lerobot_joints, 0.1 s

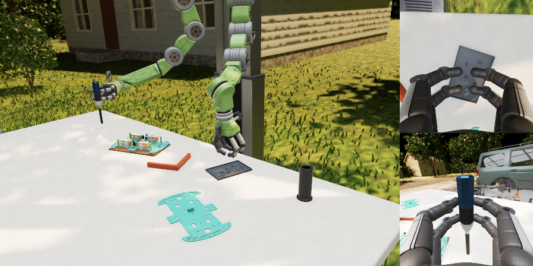R joints 31 -18 50 41 119 -76 3, 593 -244 225, 85 53 -1, 53 -85 -1, 21, tips 19 -19 144, 18 18 145, -18 19 145, -18 -18 144. L joints 32 1 43 41 33 -113 -83, 418 434 58, -16 0 -99, -3 100 0, 12, tips 18 14 130, 18 -14 131, -18 -14 130, -18 14 130. Torso joints 810. Base. Camera 1251 1223 550, -62 -71 -33, -74 67 -5
{"right_j1.pos": 31.2, "right_j2.pos": -18.1, "right_j3.pos": 50.3, "right_j4.pos": 40.8, "right_j5.pos": 119.1, "right_j6.pos": -76.2, "right_j7.pos": 3.3, "right_grip.pos": 17, "right_thumb_x.pos": 19.0, "right_thumb_y.pos": -18.6, "right_thumb_z.pos": 144.5, "right_index_x.pos": 18.4, "right_index_y.pos": 18.3, "right_index_z.pos": 144.5, "right_middle_x.pos": -18.4, "right_middle_y.pos": 18.5, "right_middle_z.pos": 144.7, "right_ring_x.pos": -18.4, "right_ring_y.pos": -18.2, "right_ring_z.pos": 144.5, "left_j1.pos": 32.1, "left_j2.pos": 0.9, "left_j3.pos": 42.6, "left_j4.pos": 41.4, "left_j5.pos": 32.6, "left_j6.pos": -113.0, "left_j7.pos": -83.2, "left_grip.pos": 10, "left_thumb_x.pos": 18.4, "left_thumb_y.pos": 14.2, "left_thumb_z.pos": 130.3, "left_index_x.pos": 18.4, "left_index_y.pos": -14.0, "left_index_z.pos": 130.7, "left_middle_x.pos": -18.4, "left_middle_y.pos": -14.2, "left_middle_z.pos": 130.2, "left_ring_x.pos": -18.4, "left_ring_y.pos": 14.3, "left_ring_z.pos": 130.3, "t1.pos": 810.1, "forward.pos": 0.0, "left.pos": 0.0, "turn_left.pos": 0.0}

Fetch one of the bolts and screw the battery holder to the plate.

{"right_j1.pos": 31.2, "right_j2.pos": -18.2, "right_j3.pos": 50.4, "right_j4.pos": 40.9, "right_j5.pos": 119.1, "right_j6.pos": -76.2, "right_j7.pos": 3.4, "right_grip.pos": 5, "right_thumb_x.pos": 19.3, "right_thumb_y.pos": 5.2, "right_thumb_z.pos": 132.7, "right_index_x.pos": 17.4, "right_index_y.pos": -16.0, "right_index_z.pos": 126.4, "right_middle_x.pos": -19.4, "right_middle_y.pos": -17.5, "right_middle_z.pos": 124.7, "right_ring_x.pos": -19.4, "right_ring_y.pos": 18.7, "right_ring_z.pos": 123.5, "left_j1.pos": 32.7, "left_j2.pos": 0.0, "left_j3.pos": 41.6, "left_j4.pos": 42.0, "left_j5.pos": 31.7, "left_j6.pos": -111.4, "left_j7.pos": -84.5, "left_grip.pos": 10, "left_thumb_x.pos": 18.4, "left_thumb_y.pos": 14.6, "left_thumb_z.pos": 130.2, "left_index_x.pos": 18.4, "left_index_y.pos": -14.3, "left_index_z.pos": 130.1, "left_middle_x.pos": -18.4, "left_middle_y.pos": -14.5, "left_middle_z.pos": 130.3, "left_ring_x.pos": -18.4, "left_ring_y.pos": 14.5, "left_ring_z.pos": 130.2, "t1.pos": 810.1, "forward.pos": 0.1, "left.pos": 0.2, "turn_left.pos": 0.0}
